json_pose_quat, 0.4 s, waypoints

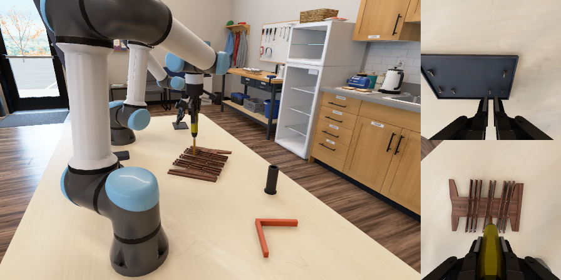R 362 22 226, 0 -1 -100, -60 -80 1, 29. L 424 547 45, -37 5 -93, -12 -99 0, 8. Camera 39 -926 521, 36 85 -37, 92 -38 3
{"right": {"position": [0.362, 0.022, 0.226], "rotation": [0.004, 0.949, -0.315, 0.004], "gripper": 0.029}, "left": {"position": [0.424, 0.547, 0.045], "rotation": [0.012, -0.980, 0.058, 0.192], "gripper": 0.008}}

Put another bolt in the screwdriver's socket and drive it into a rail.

{"right": {"position": [0.363, 0.023, 0.217], "gripper": 0.019}, "left": {"position": [0.424, 0.547, 0.046], "gripper": 0.009}}
